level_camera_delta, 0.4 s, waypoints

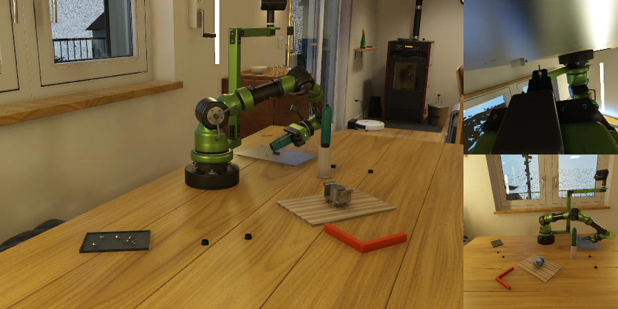R 157 435 1756, -85 40 -34, 36 0 -93, 6. Camera 1244, 0 26 97, 100 -1 0

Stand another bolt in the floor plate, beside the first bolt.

R500505502500500500494
